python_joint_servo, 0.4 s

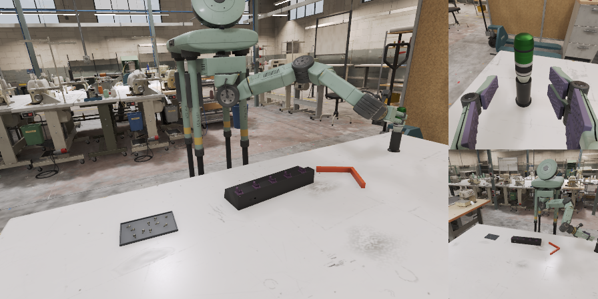R joints -60 109 119 76 126 101 -118, 710 498 162, -24 91 -34, 97 26 0, 70. Torso joints 600. Base. Camera 1373 -503 429, -87 35 -34, 39 92 -6
arm.servo_j([-1.043, 1.907, 2.068, 1.330, 2.196, 1.771, -2.051])
arm.gripper.move(0.070)
torso.move(0.600)
base.move(0.000, 0.000, 0.000)

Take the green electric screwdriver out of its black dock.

arm.servo_j([-1.075, 1.878, 2.095, 1.277, 2.230, 1.695, -2.026])
